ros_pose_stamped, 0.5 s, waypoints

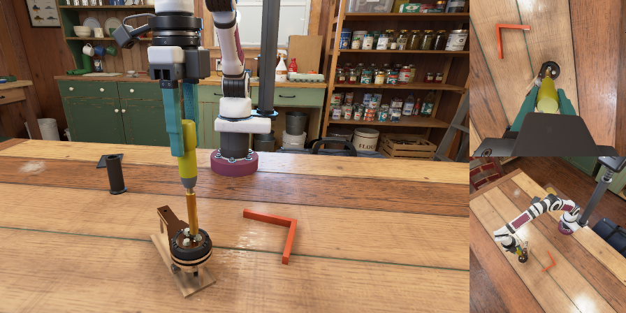R 489 -20 259, 0 2 -100, 96 -26 0, 34. Camera 861 99 395, -92 -10 -38, -12 99 1
pose: {position: {x: 0.4889, y: -0.0199, z: 0.2588}, orientation: {x: -0.795, y: -0.607, z: -0.007, w: 0.007}}
gripper: {position: 0.0342}

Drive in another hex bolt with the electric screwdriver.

pose: {position: {x: 0.4892, y: -0.0223, z: 0.2538}, orientation: {x: -0.795, y: -0.606, z: 0.001, w: -0.006}}
gripper: {position: 0.0244}
